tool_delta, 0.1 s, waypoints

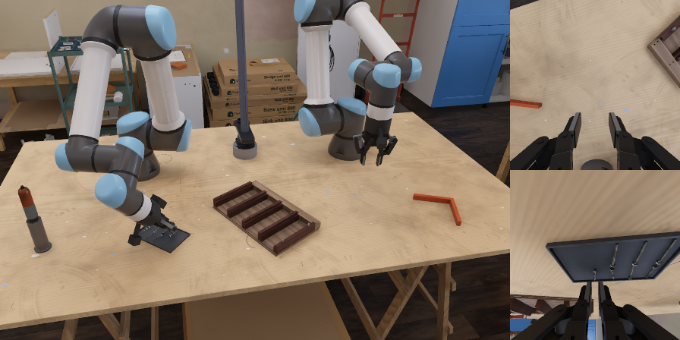R -251 809 971, 36 80 48, -80 0 60, 9. L 378 663 1138, 0 100 0, -100 0 6, 40. Camera 1615, 1 53 85, 100 -1 0

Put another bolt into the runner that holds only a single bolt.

R502500503500501500501 L500501499
